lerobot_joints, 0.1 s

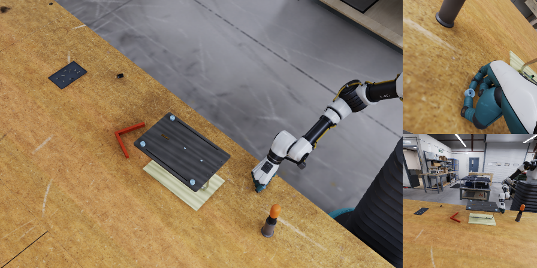R joints -15 39 86 42 -35 -5, 353 -469 -4, 1 0 -100, 100 1 1, 4, tips 18 33 106, 18 60 108, 7 43 65, -9 40 58, -21 40 53. Torso joints 436. Base. Camera 1277 -48 1703, -45 -37 -81, -69 73 5
{"j1.pos": -15.1, "j2.pos": 38.6, "j3.pos": 86.4, "j4.pos": 41.6, "j5.pos": -35.0, "j6.pos": -4.5, "grip.pos": 4, "thumb_x.pos": 17.6, "thumb_y.pos": 32.5, "thumb_z.pos": 106.3, "index_x.pos": 18.3, "index_y.pos": 60.0, "index_z.pos": 107.5, "middle_x.pos": 6.6, "middle_y.pos": 43.4, "middle_z.pos": 65.5, "ring_x.pos": -9.4, "ring_y.pos": 39.8, "ring_z.pos": 58.5, "little_x.pos": -21.1, "little_y.pos": 40.1, "little_z.pos": 52.9, "t1.pos": 435.5, "forward.pos": 0.0, "left.pos": 0.0, "turn_left.pos": 0.0}

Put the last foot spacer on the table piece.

{"j1.pos": -15.1, "j2.pos": 38.6, "j3.pos": 86.4, "j4.pos": 41.6, "j5.pos": -35.0, "j6.pos": -4.6, "grip.pos": 0, "thumb_x.pos": 18.0, "thumb_y.pos": 35.5, "thumb_z.pos": 104.4, "index_x.pos": 19.1, "index_y.pos": 55.4, "index_z.pos": 105.5, "middle_x.pos": 6.6, "middle_y.pos": 44.4, "middle_z.pos": 63.0, "ring_x.pos": -10.4, "ring_y.pos": 41.0, "ring_z.pos": 57.2, "little_x.pos": -21.1, "little_y.pos": 41.0, "little_z.pos": 51.2, "t1.pos": 435.5, "forward.pos": 0.0, "left.pos": 0.1, "turn_left.pos": 0.0}
